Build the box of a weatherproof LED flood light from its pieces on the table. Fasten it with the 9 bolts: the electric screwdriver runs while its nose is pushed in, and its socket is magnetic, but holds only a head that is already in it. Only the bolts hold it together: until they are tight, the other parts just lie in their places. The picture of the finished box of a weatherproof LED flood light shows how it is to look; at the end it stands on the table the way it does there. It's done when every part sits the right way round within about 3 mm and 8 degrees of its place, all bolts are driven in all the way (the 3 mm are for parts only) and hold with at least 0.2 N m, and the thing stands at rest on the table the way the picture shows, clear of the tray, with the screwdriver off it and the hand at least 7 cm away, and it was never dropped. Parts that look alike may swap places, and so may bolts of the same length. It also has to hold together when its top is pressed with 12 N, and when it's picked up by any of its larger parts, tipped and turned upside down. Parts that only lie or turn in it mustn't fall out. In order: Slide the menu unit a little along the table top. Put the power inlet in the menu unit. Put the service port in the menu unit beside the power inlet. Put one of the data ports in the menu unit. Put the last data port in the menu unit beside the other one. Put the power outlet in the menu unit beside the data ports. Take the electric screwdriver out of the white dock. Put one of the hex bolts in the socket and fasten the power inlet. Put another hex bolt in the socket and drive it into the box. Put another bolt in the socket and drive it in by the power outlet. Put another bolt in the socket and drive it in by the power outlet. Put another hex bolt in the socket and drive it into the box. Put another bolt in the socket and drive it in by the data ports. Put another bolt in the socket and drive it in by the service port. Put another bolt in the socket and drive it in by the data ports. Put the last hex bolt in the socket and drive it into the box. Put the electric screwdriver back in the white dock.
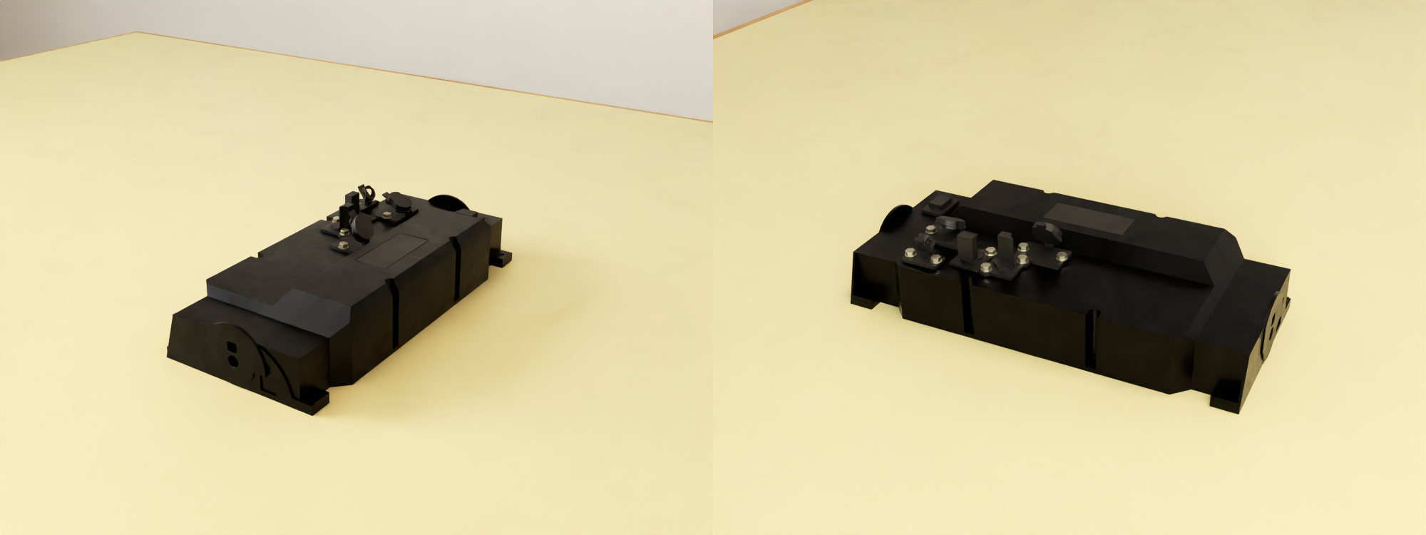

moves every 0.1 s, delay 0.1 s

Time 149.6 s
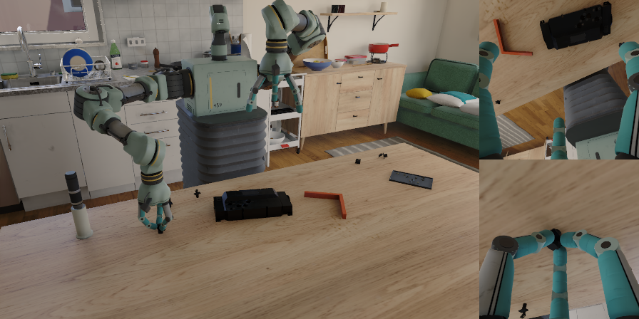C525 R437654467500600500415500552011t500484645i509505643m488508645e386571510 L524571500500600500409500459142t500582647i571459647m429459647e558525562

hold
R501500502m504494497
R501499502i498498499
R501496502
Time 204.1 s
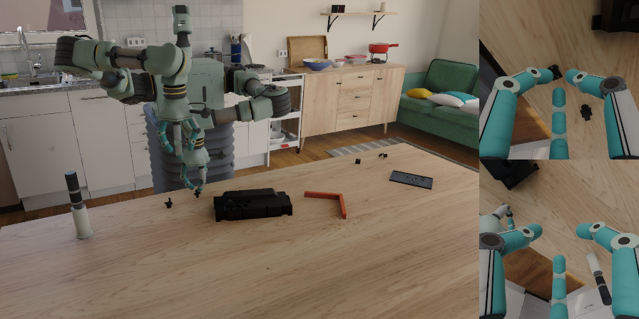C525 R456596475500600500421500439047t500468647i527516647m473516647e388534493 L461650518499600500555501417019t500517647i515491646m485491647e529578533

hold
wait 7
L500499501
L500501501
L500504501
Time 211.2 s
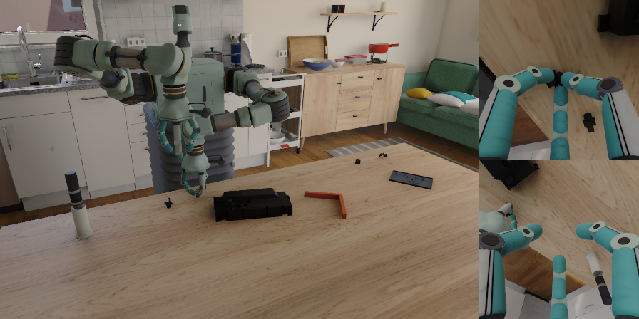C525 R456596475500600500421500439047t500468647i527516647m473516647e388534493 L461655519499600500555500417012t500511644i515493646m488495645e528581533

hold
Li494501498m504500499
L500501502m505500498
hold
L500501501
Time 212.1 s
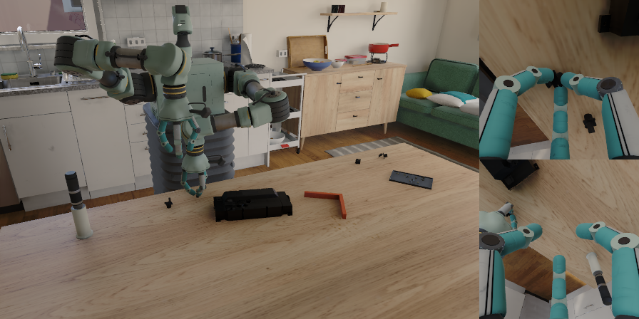C525 R456596475500600500421500439047t500468647i527516647m473516647e388534493 L461655519499600500555501417012t500511644i516493646m488496645e528581533

L500489501
L501483502
L501479502t500499500
L501477502m505501498
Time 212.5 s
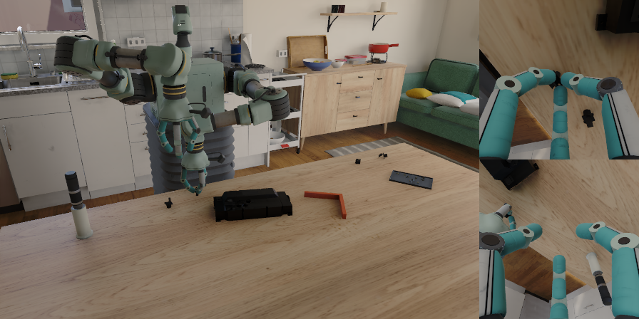C525 R456596475500600500421500439047t500468647i527516647m473516647e388534493 L461651519499600500555501417010t500511644i514494645m488495645e528579533

L500480502
L500484501
L500490501
L500495501m506501498
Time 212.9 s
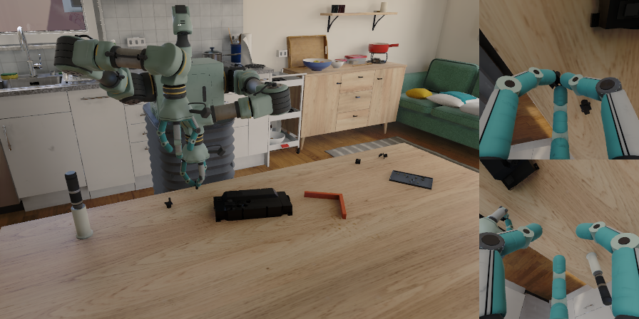C525 R456596475500600500421500439047t500468647i527516647m473516647e388534493 L461645519499600500555500417009t500510644i513494645m488495645e529575533

hold
hold
hold
Lt500499500
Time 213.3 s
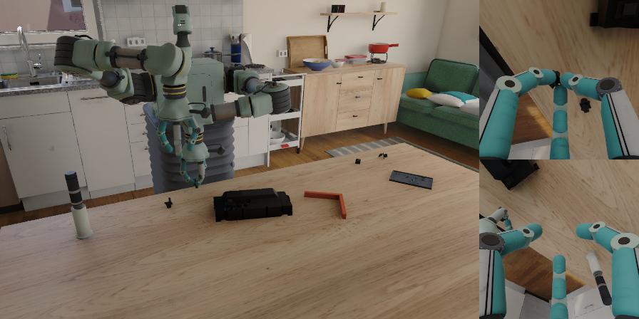C525 R456596475500600500421500439047t500468647i527516647m473516647e388534493 L461645519499600500555500417009t500510644i513494645m488495645e529574533

hold
Li495501499
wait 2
Li494501498
hold
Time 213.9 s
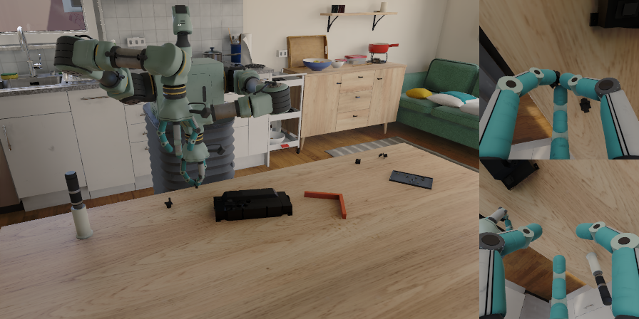C525 R456596475500600500421500439047t500468647i527516647m473516647e388534493 L461645519499600500555500417008t500509644i513495645m488495646e529574533

Lt500499500m507502497
hold
hold
Li494501498
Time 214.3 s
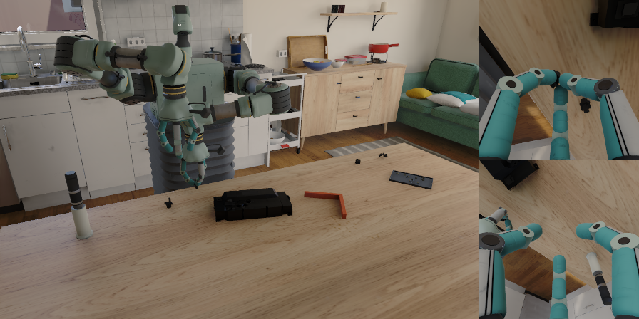C525 R456596475500600500421500439047t500468647i527516647m473516647e388534493 L461645519499600500555500417008t500509644i513495645m488496646e529574533

hold
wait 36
L500494501
L500489501
L500478501
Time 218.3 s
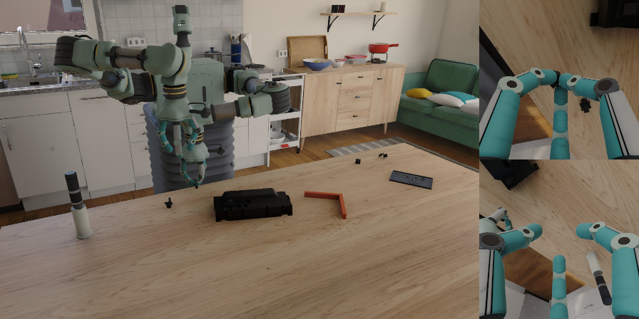C525 R456596475500600500421500439047t500468647i527516647m473516647e388534493 L461644519499600500555501417007t500509644i512495645m488496646e529574533

L500469501
L500461501
L501460501500500499500
L501467501
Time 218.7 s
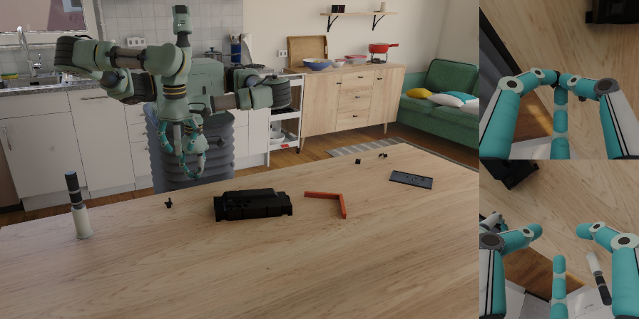C525 R456596475500600500421500439047t500468647i527516647m473516647e388534493 L460636519499600500555500417007t500509644i512495645m488496646e529568533

L500476501
L500487502
hold
hold
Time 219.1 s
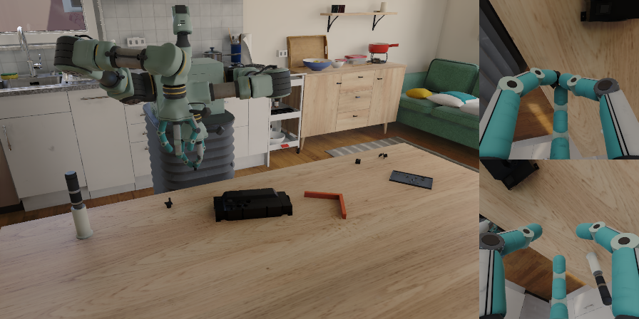C525 R456596475500600500421500439047t500468647i527516647m473516647e388534493 L461627519500600500555500417007t500509644i512495645m488496646e528561534

hold
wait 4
B499502500
B498505500
B498507500
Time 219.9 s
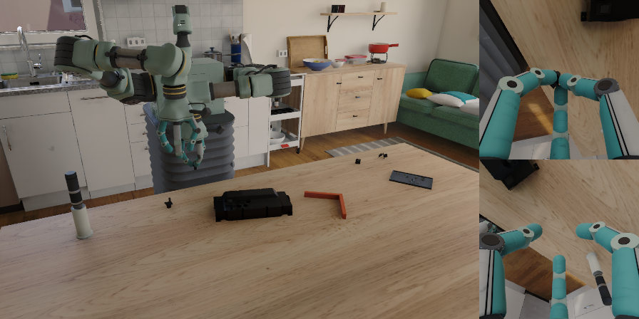C525 R457596475500600501421500439047t500468647i527516647m473516647e388534493 L461626519500600500555500417007t500509644i512495645m488496646e529561534

B498507500
B498505500
hold
hold
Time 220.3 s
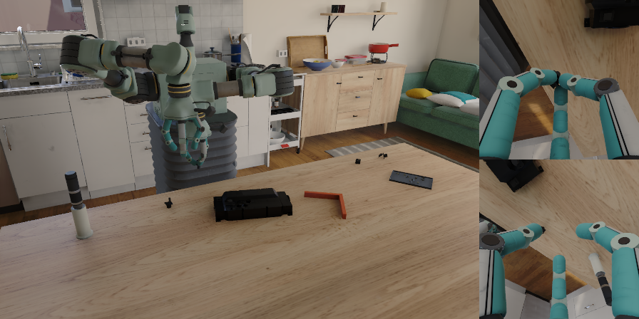C525 R459596477500600500421500439047t500468647i527516647m473516647e391534495 L463626521500600500555500417007t500509644i512495645m488496646e531561536

L498499500
hold
hold
hold
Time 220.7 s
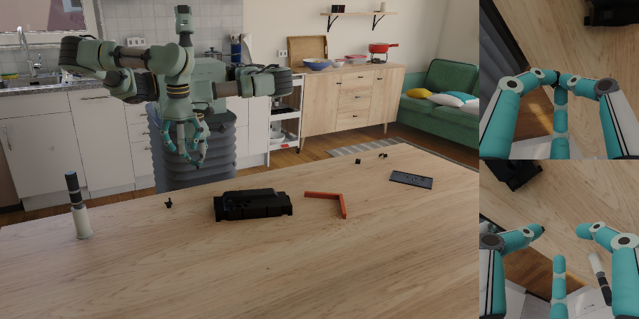C525 R458596477500600501421500439047t500468647i527516647m473516647e390534495 L462626521500600500555500417007t500509644i512495645m488496646e530561536

hold
hold
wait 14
R500499502500501500500 L501499500
R500501501500505499500 L505500496500502501500
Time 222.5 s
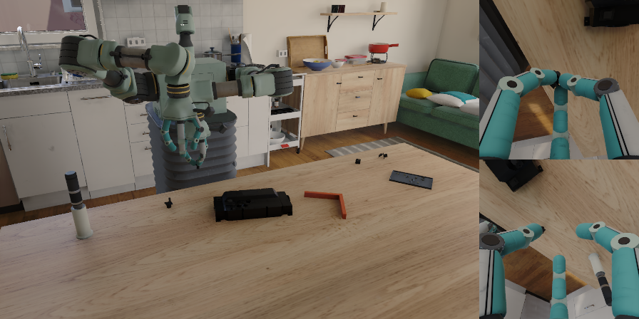C525 R459596477500600500421500439047t500468647i527516647m473516647e390534495 L463626521500600500555500417007t500509644i512495645m488496646e531561536

R501505500501511498500 L510501490500504502500
R501511499502522496500 L519503480500509504500
R501517499504532495500t500496500i504502500m496502500 L527505470500513505500
R501521499505540494500t500495500i505503500 L534507461500516506500
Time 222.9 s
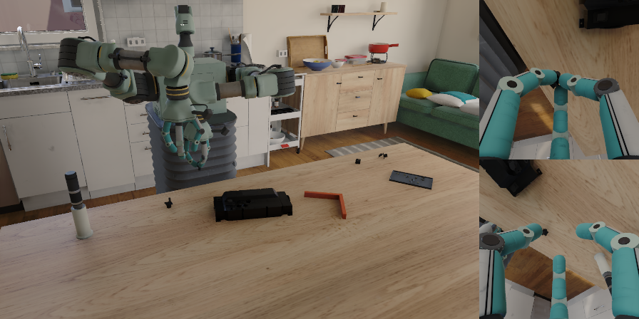C525 R459598477502600501414503449047t500468647i527516647m473516647e389536494 L465627518498600500551501414007t500509644i512495645m488496646e533562537

R501524499507544494500m496502500 L537508458499517507500
R500524498508545494500i502501500 L538508456498518507500
R500524498509546494500 L538507457498518508500
R500524498510546495500 L537505457498518507500
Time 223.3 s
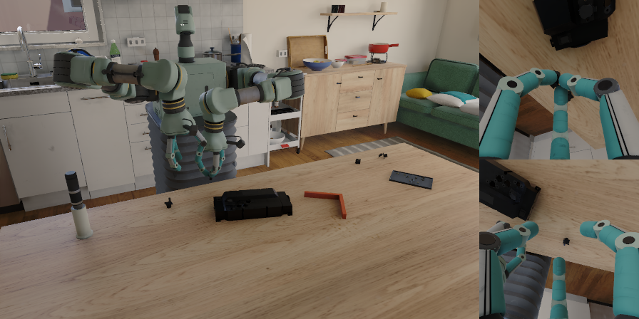C525 R459606476511599505401511496057t500464647i532518647m469518647e385545491 L477630503490600501533505406007t500509644i512495645m488496646e541564541

R501525498512546495500 L536505459497518508500
R502524498513545496500 L530510466497516507500
R502524497514545496500t500497500i503502500m497502500 L524516474497514506500
R502524497515545497500 L514521485498509503500
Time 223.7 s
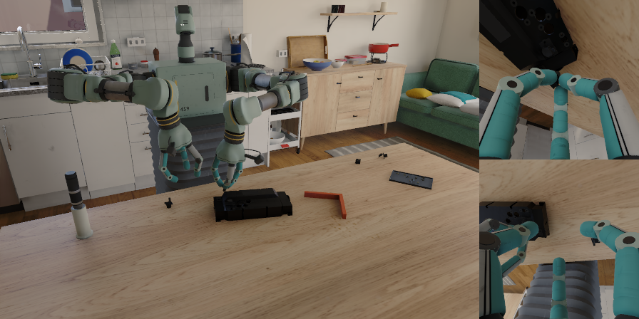C525 R460615475521597510414513550057t500463647i532518647m468518647e380555490 L489632489481598502513505401007t500509644i512495645m488496646e544568542

R501525497516545497500t500497500 L507522494499505501500
R501525498517544498500 L501519500499502500500
R501525498518543498500 L500513501
R502523498519541499500e494523500 L500507502
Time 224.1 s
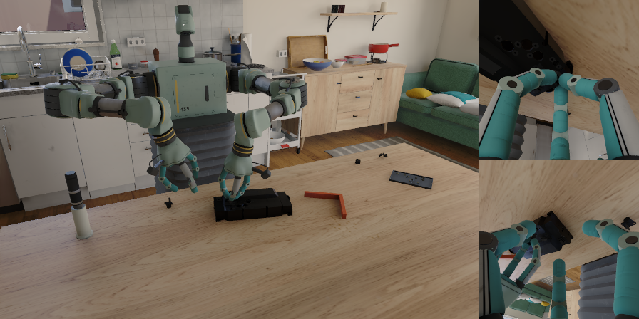C525 R460624473531594514452502588064t500460647i535520647m466520647e376564489 L492640484479598503504504400007t500509644i512495645m488496646e544573541

R501521498518538499500
R501517499515530500500
R501512500511522500500
R501505501506512500500
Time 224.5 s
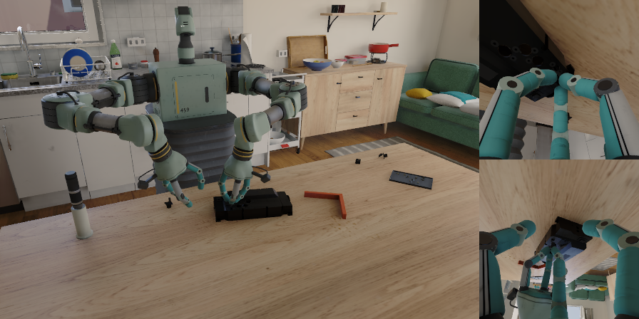C525 R461632472539590518495482598064t500460647i535520647m465520647e373572489 L492642485479598502504503400007t500509644i512495645m488496646e544575542

hold
hold
hold
hold
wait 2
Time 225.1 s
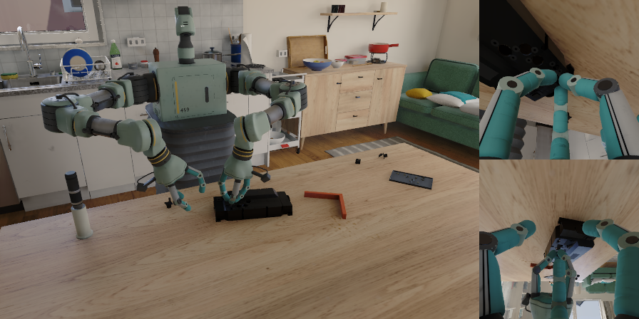C525 R461633472541589519505477597064t500460647i535520647m465520647e372573489 L492642485479598502504503400007t500509644i512495645m488496646e544575542

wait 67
L500500501500501499500
L499501501499502497500
L499503501498502495500
L499503501498502495500
L499503501499501495500
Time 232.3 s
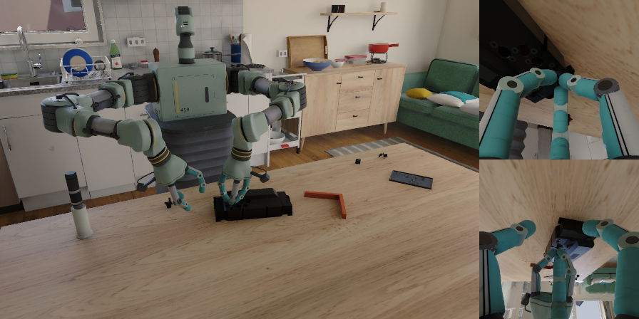C525 R461633472541589519505477597064t500460647i535520647m465520647e372573489 L492643484481598502502502400007t500509644i512495645m488496646e543575541

L500501501499501497500
hold
L500499502
hold
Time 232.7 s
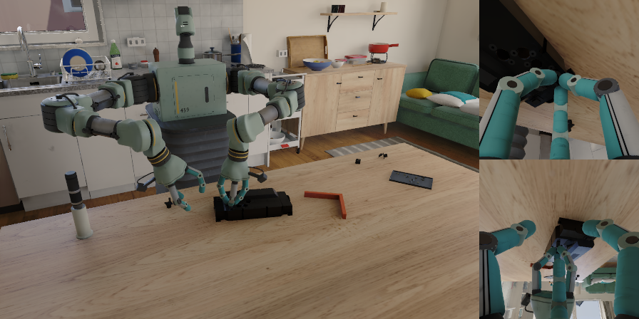C525 R461633472541589519505477597064t500460647i535520647m465520647e372573489 L492644484486599501501501400007t500509644i512495645m488496646e542574540

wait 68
L500500502
L500501502
L501501502
L501501502
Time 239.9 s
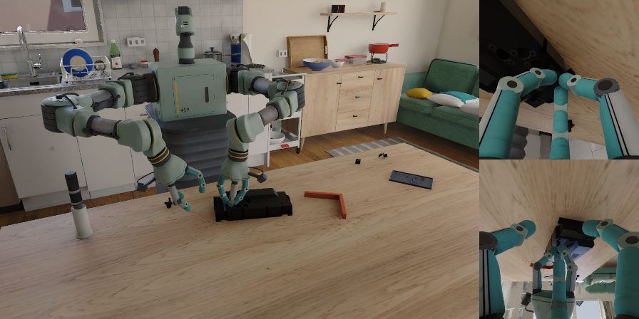C525 R461633472541589519505477597064t500460647i535520647m465520647e372573489 L491644484486599501501501400007t500509644i512495645m488496646e542574540

hold
L501500502
L502499502
hold
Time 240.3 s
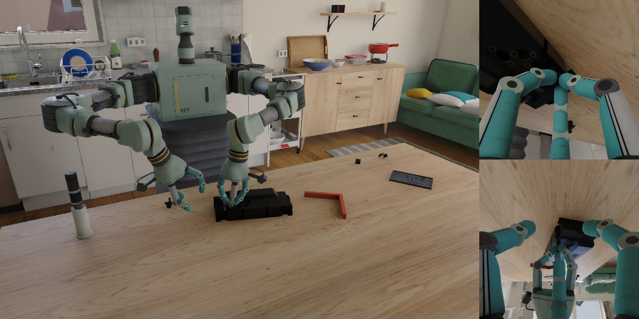C525 R461633472541589519505477597064t500460647i535520647m465520647e372573489 L492645485486599501501501400007t500509644i512495645m488496646e542575540

L502499502
L502499502
L502499502
L502500502
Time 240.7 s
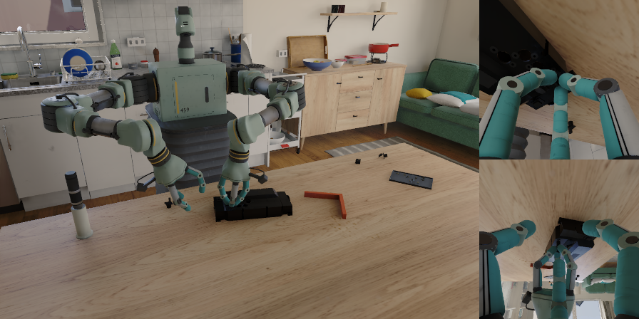C525 R461633472541589519505477597064t500460647i535520647m465520647e372573489 L492645485486599501501501400007t500509644i512495645m488496646e542575541

hold
L501500501500500498500
L499500500501501493500m508501497
L497500500502501488500
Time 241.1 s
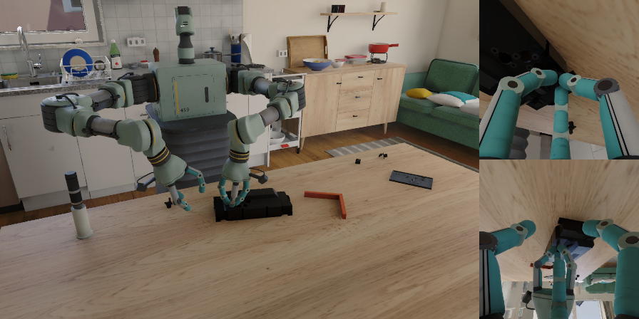C525 R461633472541589519505477597064t500460647i535520647m465520647e372573489 L492645485487599501501501400007t500509644i512496645m487496646e542575541

L495500500503501485500
L495500500503500485500
L495500500502500486500
L496501501501500488500t500499500
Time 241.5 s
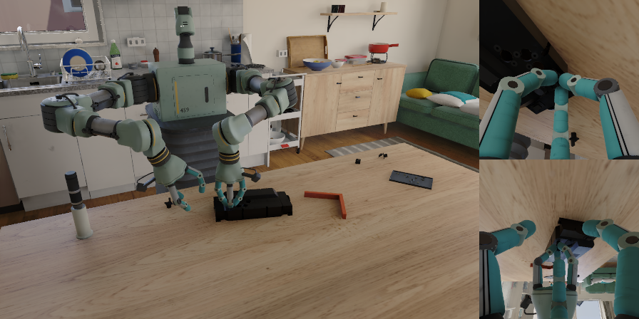C525 R461633472541589519505477597064t500460647i535520647m465520647e372573489 L491646484503600504501504400007t500509644i511496645m487496646e534571537

L497501501
L499501502
L500502502
L501502502i495501498m509502497
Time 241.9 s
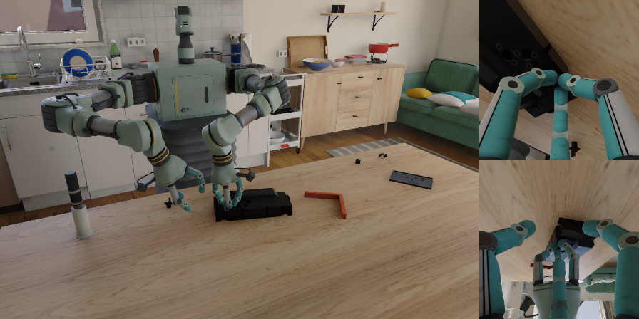C525 R461633472541589519505477597064t500460647i535520647m465520647e372573489 L490646484512599505501505400006t500508644i511496645m487496646e527569534

L501502502
L501502502
L501502502i494500498
L501503502t500499500
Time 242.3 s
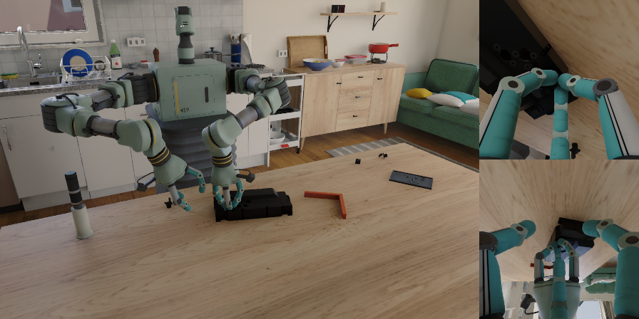C525 R461633472541589519505477597064t500460647i535520647m465520647e372573489 L490648484511599505501505400006t500508644i511496645m488496647e528570534

hold
L501503502
hold
L501499501
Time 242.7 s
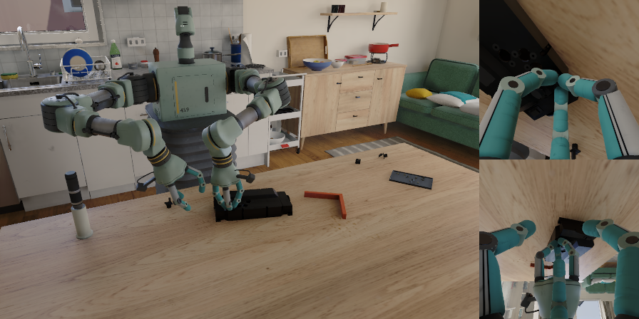C525 R461633472541589519505477597064t500460647i535520647m465520647e372573489 L490648484511599504501504400005t500507644i512497645m488496646e528570534

Li494500498
hold
hold
hold
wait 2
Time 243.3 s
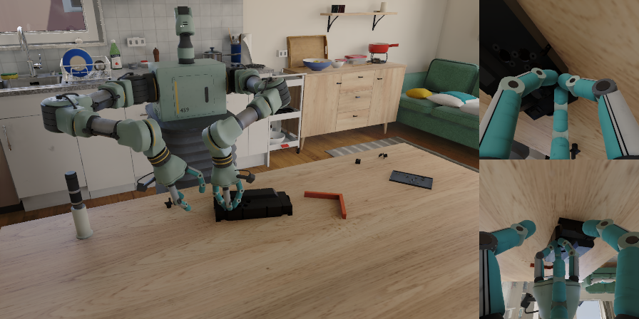C525 R461633472541589519505477597064t500460647i535520647m465520647e372573489 L490648484511599505501505400005t500507644i511496645m488496646e528570534

Lm509502496
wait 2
L501500502500500499500
L501501502
L501501501
hold
L501502501
hold
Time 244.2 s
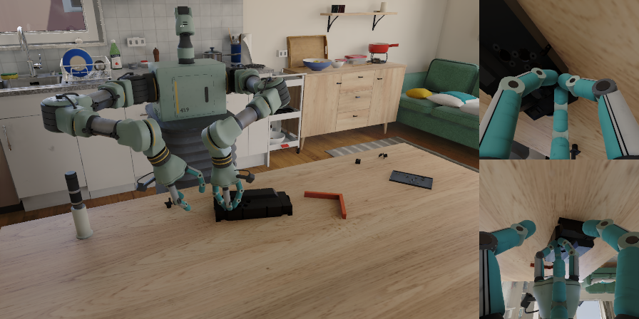C525 R461633472541589519505477597064t500460647i535520647m465520647e372573489 L490648484512599505501505400005t500507644i511496645m488496646e527570534

L502502502
hold
hold
L501503501
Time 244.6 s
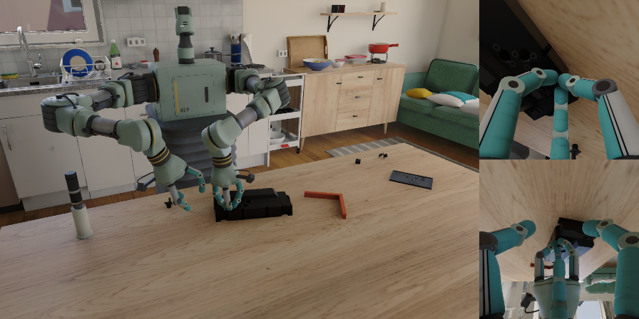C525 R461633472541589519505477597064t500460647i535520647m465520647e373573489 L490648484512599505501505400005t500507645i511497645m488497646e527570534

hold
hold
hold
hold
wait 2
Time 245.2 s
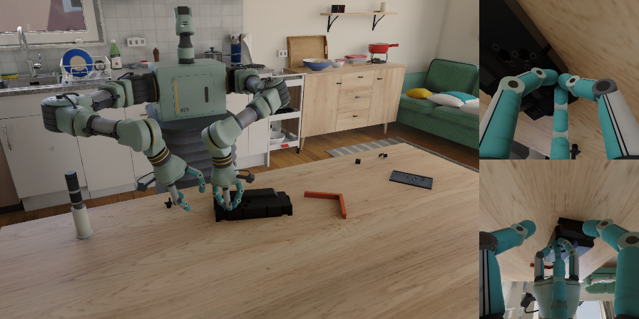C525 R461633472541589519505477597064t500460647i535520647m465520647e373573489 L490648484512599505501505400005t500507644i512497645m488496646e527570534

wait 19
L502502501
L502501501
L502498501
L501495501
L502491501499500502500
L502487502498499506500
